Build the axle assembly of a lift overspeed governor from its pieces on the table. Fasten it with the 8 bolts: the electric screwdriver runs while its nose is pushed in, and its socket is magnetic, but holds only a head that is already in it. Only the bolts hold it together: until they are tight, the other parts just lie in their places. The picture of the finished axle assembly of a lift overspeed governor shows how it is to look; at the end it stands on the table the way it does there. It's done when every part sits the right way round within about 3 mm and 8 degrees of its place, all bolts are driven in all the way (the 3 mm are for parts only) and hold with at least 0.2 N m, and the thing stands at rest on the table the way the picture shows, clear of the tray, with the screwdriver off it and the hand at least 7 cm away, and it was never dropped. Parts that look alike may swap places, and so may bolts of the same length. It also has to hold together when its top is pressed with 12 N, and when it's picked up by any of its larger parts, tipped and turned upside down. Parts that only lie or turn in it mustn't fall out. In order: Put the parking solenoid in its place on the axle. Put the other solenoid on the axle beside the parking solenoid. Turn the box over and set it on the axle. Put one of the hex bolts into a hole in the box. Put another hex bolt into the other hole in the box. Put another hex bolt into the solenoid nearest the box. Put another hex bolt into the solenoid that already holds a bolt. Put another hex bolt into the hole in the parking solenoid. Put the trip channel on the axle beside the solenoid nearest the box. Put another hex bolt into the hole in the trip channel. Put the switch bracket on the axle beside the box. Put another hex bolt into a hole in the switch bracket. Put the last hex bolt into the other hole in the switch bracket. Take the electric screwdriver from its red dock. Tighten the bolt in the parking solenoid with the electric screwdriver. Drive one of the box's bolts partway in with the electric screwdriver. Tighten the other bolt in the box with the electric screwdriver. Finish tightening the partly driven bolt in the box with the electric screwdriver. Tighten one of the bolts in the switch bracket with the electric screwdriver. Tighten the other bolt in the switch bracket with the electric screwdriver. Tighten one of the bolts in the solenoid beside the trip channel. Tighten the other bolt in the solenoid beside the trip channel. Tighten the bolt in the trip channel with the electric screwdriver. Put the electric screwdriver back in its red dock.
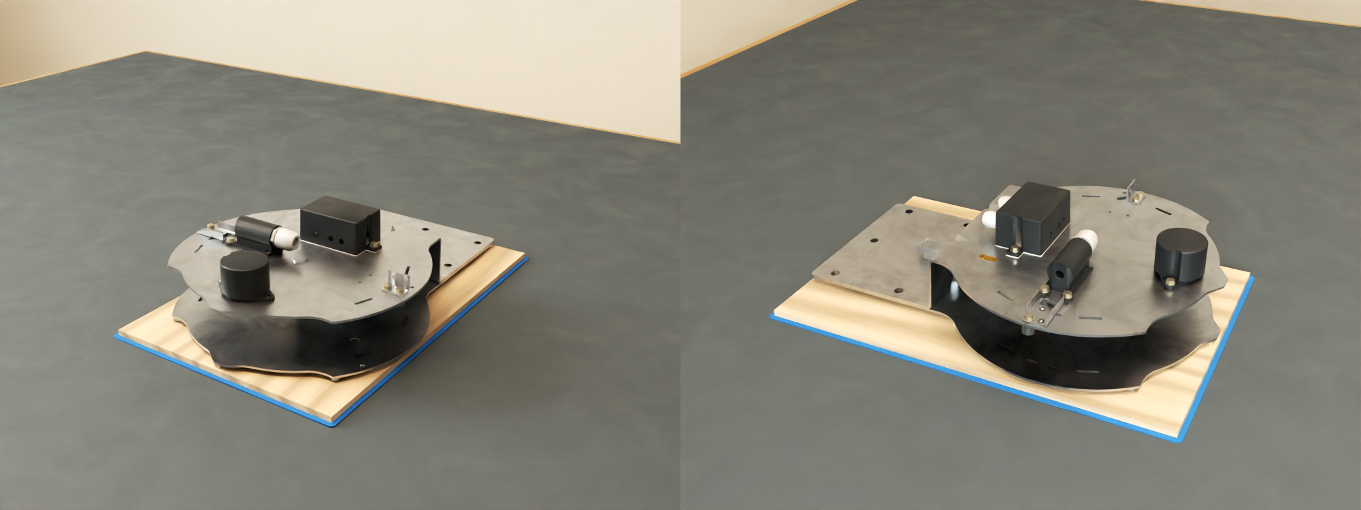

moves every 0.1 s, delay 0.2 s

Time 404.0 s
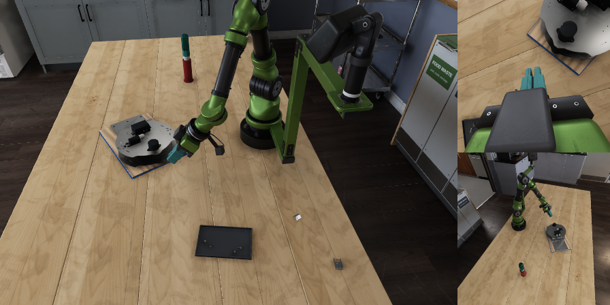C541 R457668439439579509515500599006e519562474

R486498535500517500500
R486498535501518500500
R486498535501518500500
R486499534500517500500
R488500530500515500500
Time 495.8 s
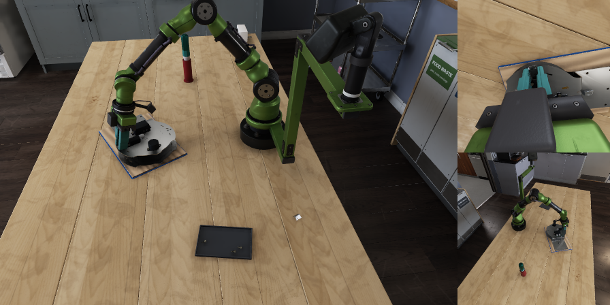C541 R413675458477596484441500581017e485576494

hold
Re501499493
hold
hold
hold
hold
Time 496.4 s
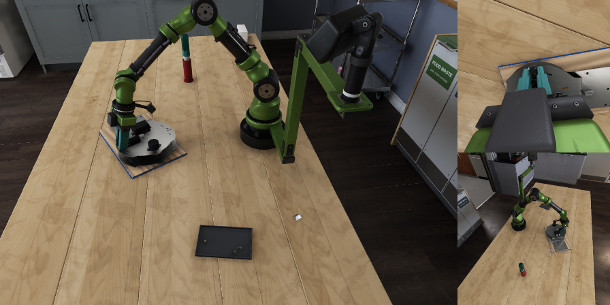C541 R413675458477596484441500581017e485576493

hold
R500501500500500500514
R500501500500500500509
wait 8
R500498500
R500491500
R500486499
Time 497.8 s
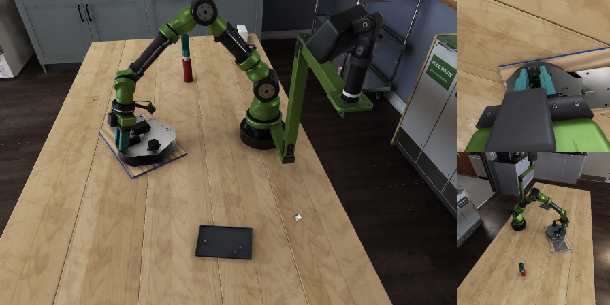C541 R413674458478596484441500581026e485576493

R500486499
R500490500
hold
R500499500
hold
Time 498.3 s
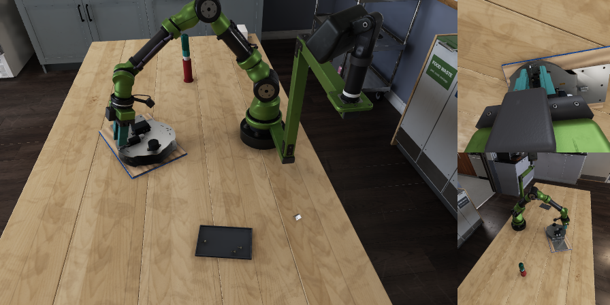C541 R413669458477596484441500581026e488574493

hold
Re501499495
hold
hold
hold
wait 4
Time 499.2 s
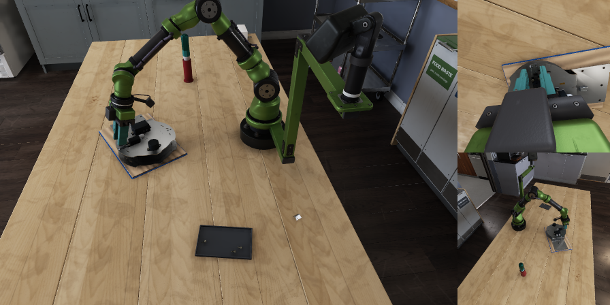C541 R413669458477596484441500581026e488574492

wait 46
R502498497
R506495493500501500500
R511492486499502501500
R517489478499502502500
R522486472499502502487
R525484469499503501500
R527484467499504501500
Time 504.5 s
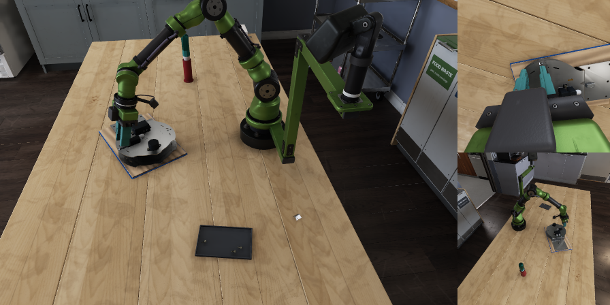C541 R420664449475595483443499582026e495569488

R529486467499504502500
R529489467499504502500
R529492466498504502500
R528496466498503502500
R528498467499503502500
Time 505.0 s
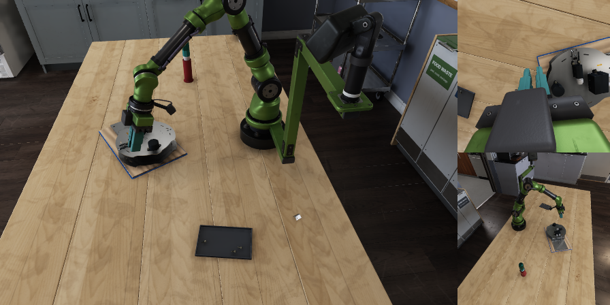C541 R436657430470594483450499587013e507564481

R529499466499504502500
R530499466499504502500
R531501466499504502500
R531504465498504502500
R530506465498504502500
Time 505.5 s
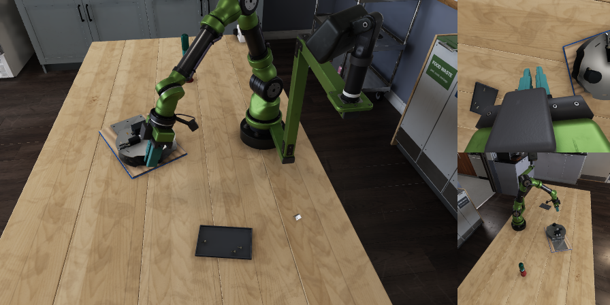C541 R452656412465592484456499590013e513563474

R529507465499504502500
R528509464499503501500
R527513465499503502500
R526518467499504502500
R524522468499503502500e498515472
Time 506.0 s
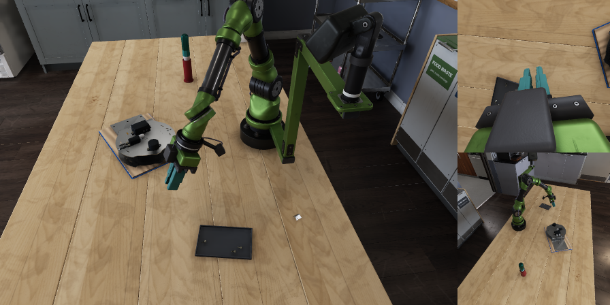C541 R467660394461591484462499592013e515567462

R522524471499503502500e494517473
R521526475499503501500e492518475
R518525478499502501500e491519478
R513523482499501501500e491518481
R509518488499501501500
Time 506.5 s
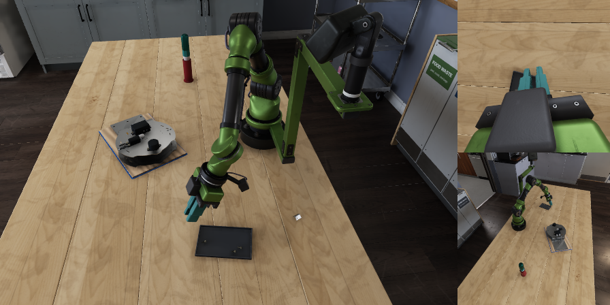C541 R481674377456589486468499595013e513577447

R507513492e496510490
R504508495
hold
R501500500500500500500
R500500500
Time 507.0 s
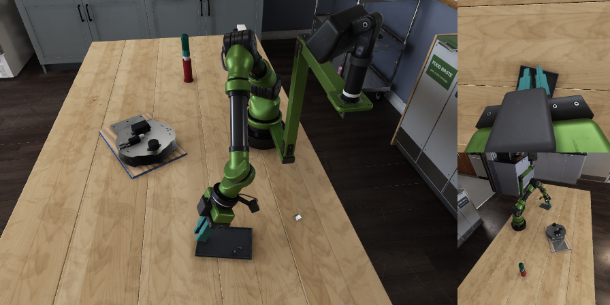C541 R484681373455588486469500595013e511582442

hold
hold
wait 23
R500501500
R501503501
R502504501
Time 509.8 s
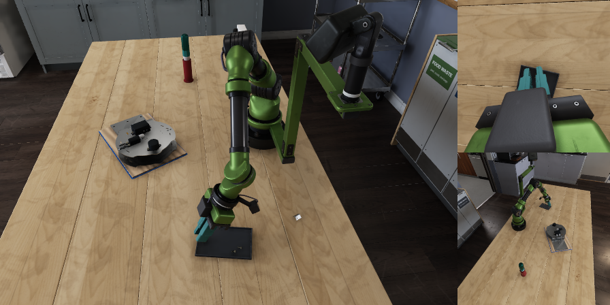C541 R484681373455588486469500595013e511582442

R501505501
R500505500
R500505500
R500505500
R500506500
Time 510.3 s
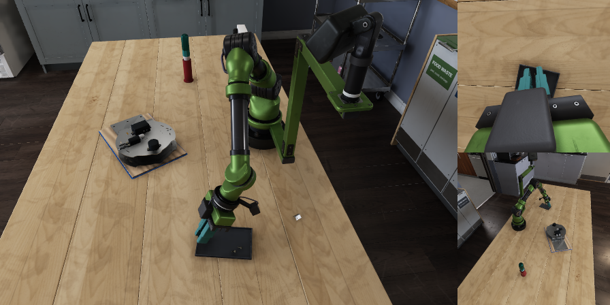C541 R484684373455588486469500595013e511583441

R500506500
R500505500
R500504500
R500504500
R500503500
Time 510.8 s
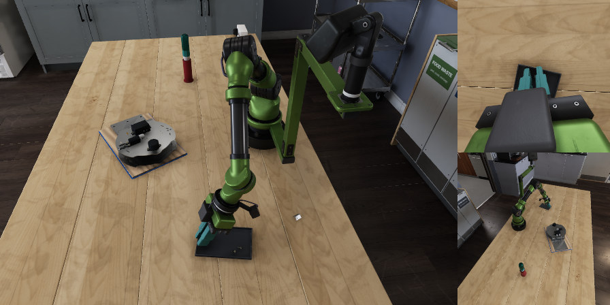C541 R484687373455588486469500595013e511584440

R500502500
R500502500
R500503500
R500500500
hold
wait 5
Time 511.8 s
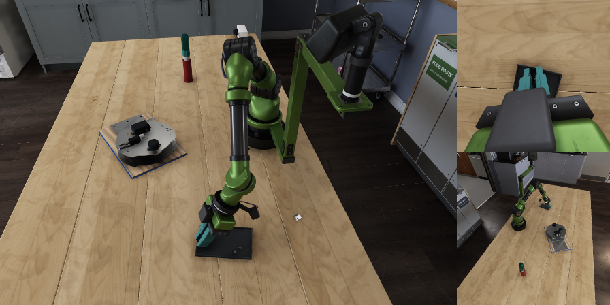C541 R484687373455588486469500595013e511584439

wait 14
R500500500500500500487
hold
hold
hold
hold
hold
hold
hold
hold
hold
hold
Re507498498
hold
hold
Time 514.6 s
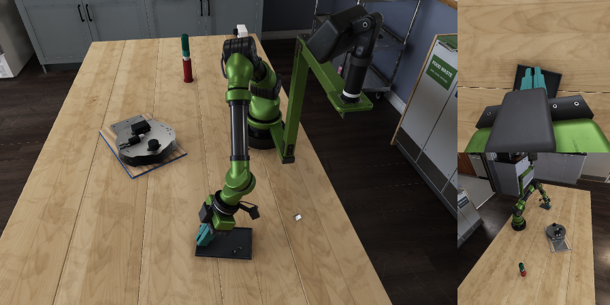C541 R484687373455588486469500595006e512584439

R500497500
R500490500e495496506
R499482502500501500500
R497476506500502500500
R494473512500504500500
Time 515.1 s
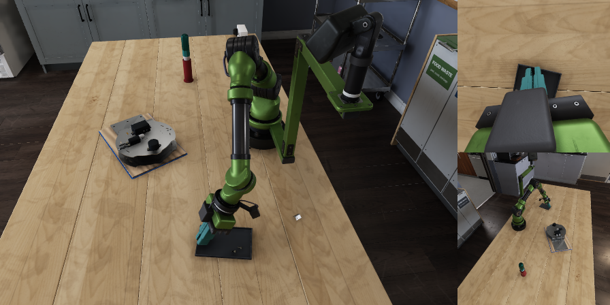C541 R484684373455588486469500595006e511582441

R490470522500507500500e499481524
R487469530500509500500
R485470534500510500500
R485473536501511500500
R484476539501512500500
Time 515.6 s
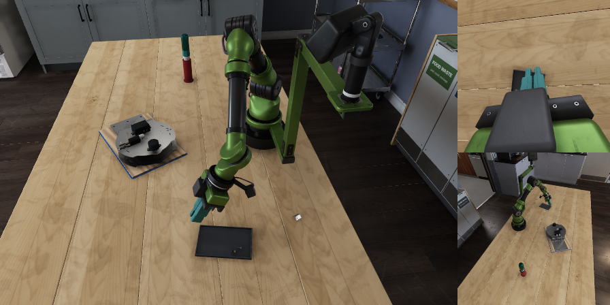C541 R479668385454588490481500598006e512571455

R482480541501513500500
R482484541500513500500
R482488543500514500500
R481493545500514500500
R481497546501514500500
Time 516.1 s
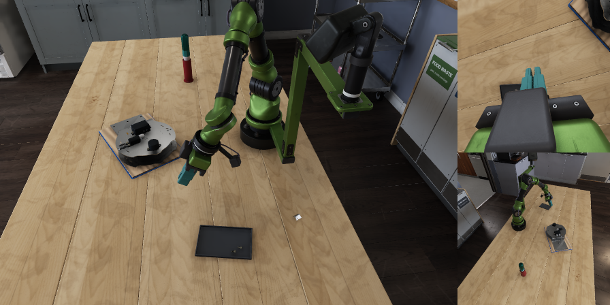C541 R469656409453588503507500600006e517564469

R480499547501514500500
R481500546500514500500
R482501545500514500500
R484502545500514500500
R484504545500514500500
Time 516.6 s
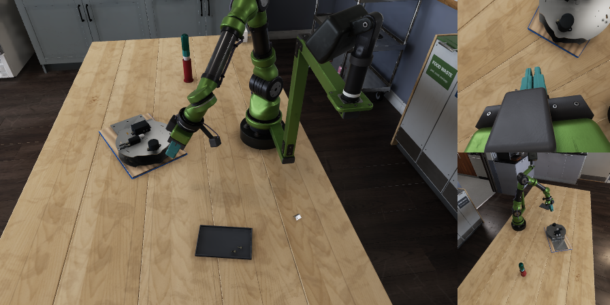C541 R458656435456588515533500594006e520561478

R484508545501514500500
R483511544501514500500
R482514543500513500500
R483515541500512500500
R486515536500511500500
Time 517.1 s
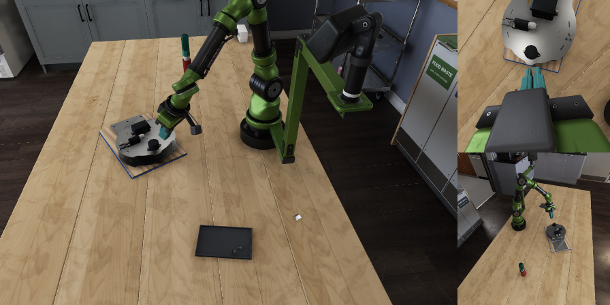C541 R448661459462588526557500582006e518561481

R489514530500510501500
R493513522501507501500
R496511513501504500500
R498508506500502500500
hold
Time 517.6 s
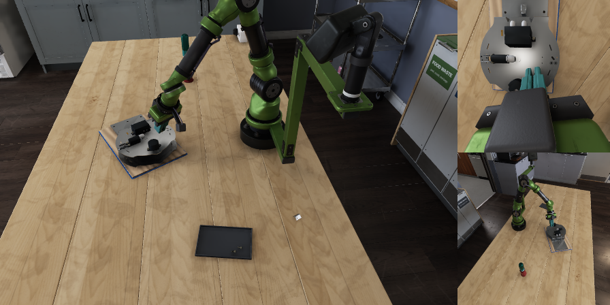C541 R443668473466588533569500573006e511563480

R500501500
hold
hold
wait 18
R500504500
R499509500
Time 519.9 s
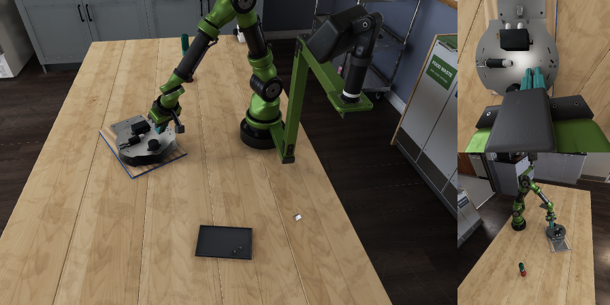C541 R443669474466588533569500572006e511563480

R500510500
R500508500
R500506500
R500504500500500500515
R500502500500500500505
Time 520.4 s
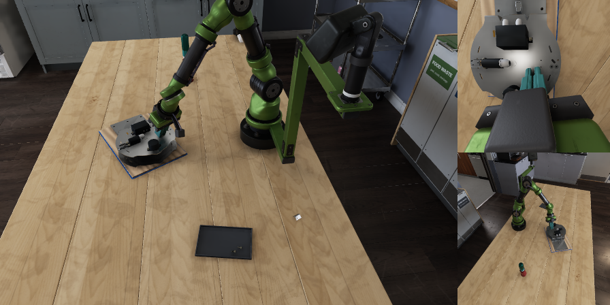C541 R443674474466588533569500572006e508564479

hold
hold
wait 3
R500500500502502501500
R500499500504503503500
R500498500506503506500
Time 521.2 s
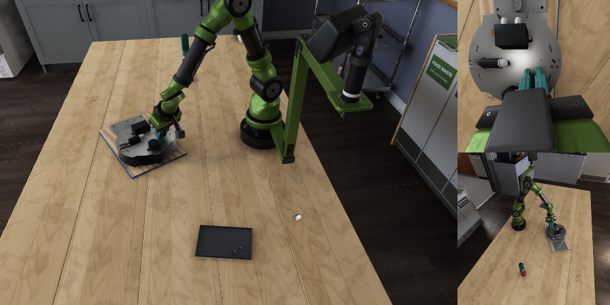C541 R443674474466588534570500571011e507565478

R501498500508503508500
R501499500511502510500
R501499500513500512500
R501498500513500512500
R500498499513500512500
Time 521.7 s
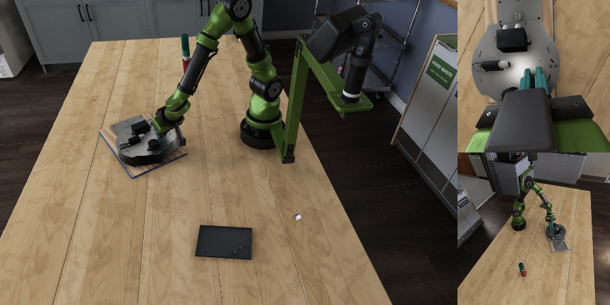C541 R443673474454574550573499569011e507567469

R500499499513500513500
R501499499513500513500
R501499499513500512500
R501499499513500511500
R501499499511500510500
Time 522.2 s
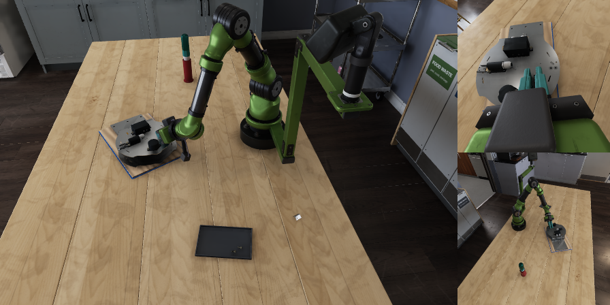C541 R443672474440549563573500569011e505575455

R501500499509500509500
R500500499507500506500
R500500500505500504500
hold
hold
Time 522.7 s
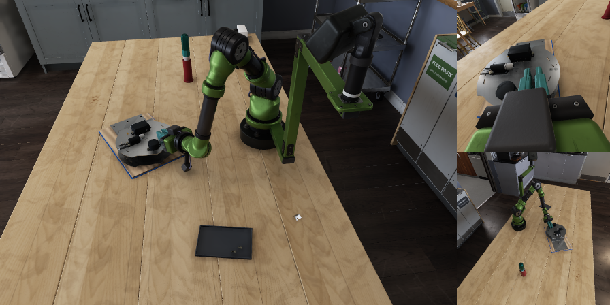C541 R444672473434526570573500569011e504583444

hold
hold
Re511502491
hold
hold
hold
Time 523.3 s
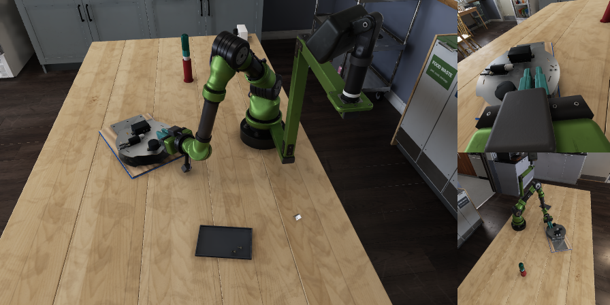C541 R444672473434526570573500569011e507584441

hold
hold
R500500500500500500489
hold
hold
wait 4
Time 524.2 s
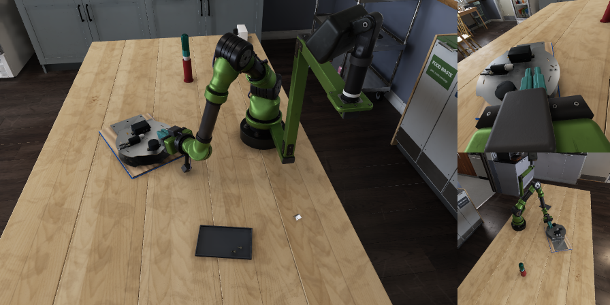C541 R444672473434526570573500569006e507584441

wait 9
R500498500
R500492499e499493508
R499485499e499486516
R496482499498498498500
R493481499496496496500
R490481497494493494500
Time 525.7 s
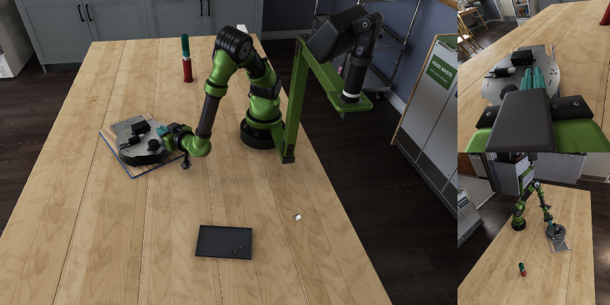C541 R443667473433528569572500570006e507579447

R488482496493492493500
R486484494492491491500
R485486493491490489500
R486489493491489488500
R486493492492489488500
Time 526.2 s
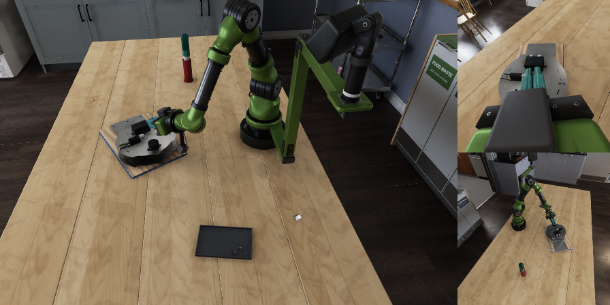C541 R436657470430548553560500580006e513566465

R485496492493490488500
R484498492493490488500
R484499493493489488500
R485501494494489487500
R486501494494489487500
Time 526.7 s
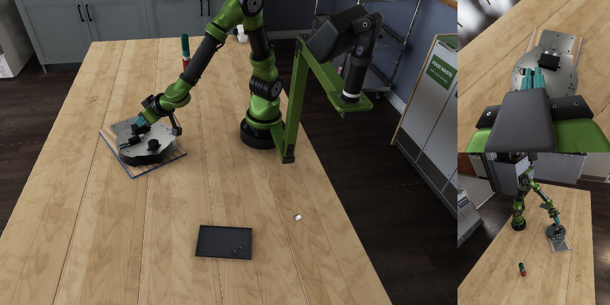C541 R428655466435570531543499590006e515562476

R487501494495490487500
R487502493496490486500
R487503493496489486500
R488503494497489486500
R488504494497489486500
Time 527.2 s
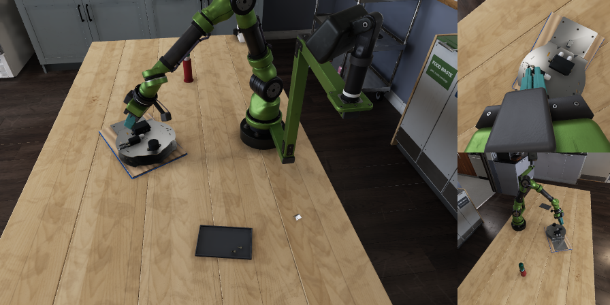C541 R420656462453588511522499598006e508564480

R488506494498489486500
R488507495498488486500
R488508495499488486500
R488509495500489486500
R489510495500490486500
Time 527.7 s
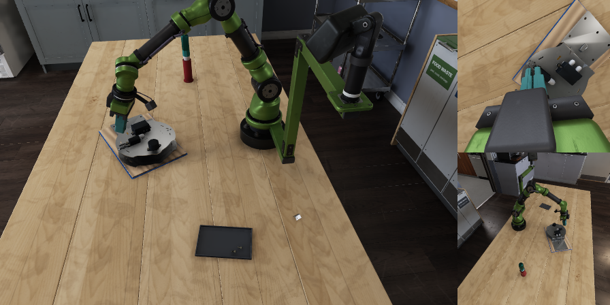C541 R413660459478598501501499600006e494570483

R489511496500490487500
R491511498501491489500
R494511498501493491500
R495510499501495494500
R496509499501497496500
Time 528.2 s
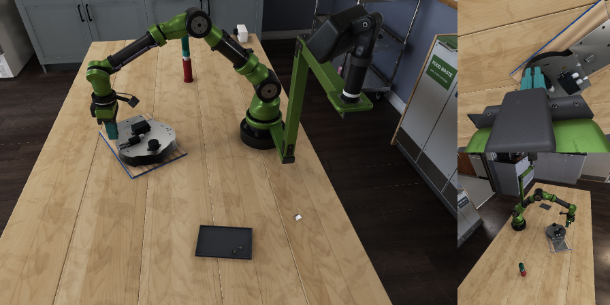C541 R408666457499600501485499599006e479583482

hold
R500502500
hold
hold
hold
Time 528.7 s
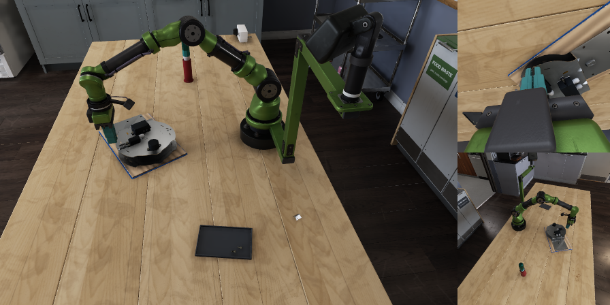C541 R407668457502600501483499599006e476586482

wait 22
R500501500
R499506500
R499511500
R499512500
R500510500
R501507500500499500500
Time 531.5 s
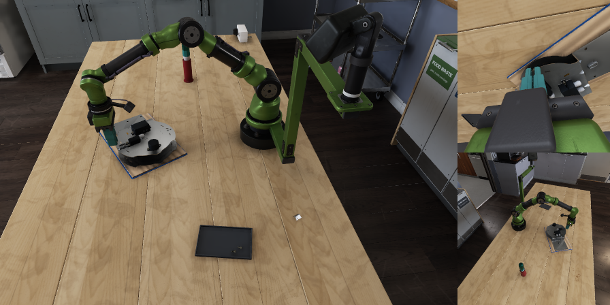C541 R407672457502600501483499599006e475588481

R500505500
R500503500
R500503500
hold
hold
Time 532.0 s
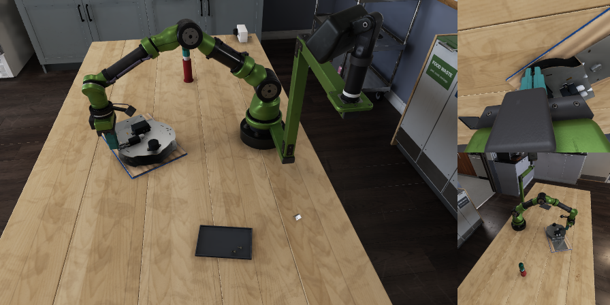C541 R407674457502600501482499598006e474588481

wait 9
R500501500
hold
hold
R500501501
hold
hold
hold
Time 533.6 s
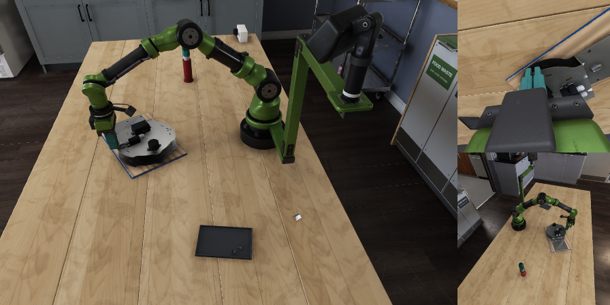C541 R407674457502600501482499598006e474588481

R500500501
hold
R500501501
R500501500
hold
